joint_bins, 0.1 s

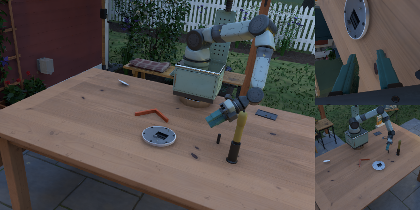R joints -69 65 -30 99 -32 46 31, 419 169 110, 40 -70 -59, -53 34 -77, 32. Camera 1514 310 696, -84 -31 -44, -38 92 8

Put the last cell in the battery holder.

127 133 134 120 123 143 109 86
